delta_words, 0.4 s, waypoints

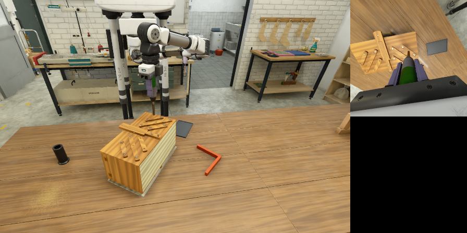R -90 309 680, 0 100 0, 36 0 93, 31. Base. Camera 1380, 1 54 84, 100 -2 0

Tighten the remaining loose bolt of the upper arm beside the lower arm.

R left 33 up 2 near 9 tipaway 0 close 31 B499500500
